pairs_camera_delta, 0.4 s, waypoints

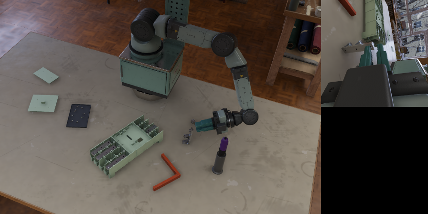R 167 87 1655, -97 22 7, -22 -77 -59, 14. Camera 1347, 4 -70 -72

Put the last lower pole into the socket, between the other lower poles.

position x=-5 y=+13 z=+14 rotation rx=+7.4 ry=-14.3 rz=+11.0
